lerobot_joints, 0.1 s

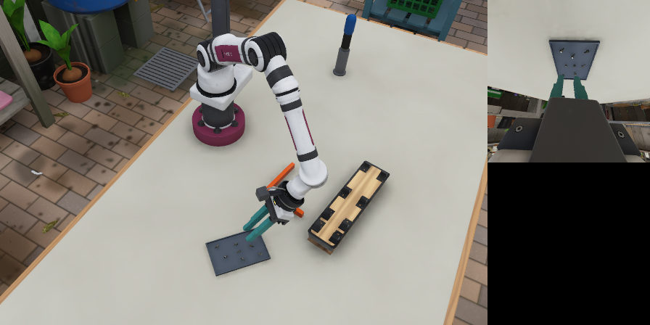R joints 30 51 88 -60 71 -66, 294 -328 830, -43 -40 -81, 68 -73 0, 20. Camera 539 -804 1764, -31 55 -78, 87 49 1
{"j1.pos": 30.0, "j2.pos": 50.9, "j3.pos": 87.6, "j4.pos": -60.0, "j5.pos": 71.0, "j6.pos": -66.4, "grip.pos": 25}

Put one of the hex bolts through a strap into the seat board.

{"j1.pos": 26.7, "j2.pos": 60.8, "j3.pos": 82.3, "j4.pos": -74.1, "j5.pos": 83.4, "j6.pos": -60.2, "grip.pos": 25}
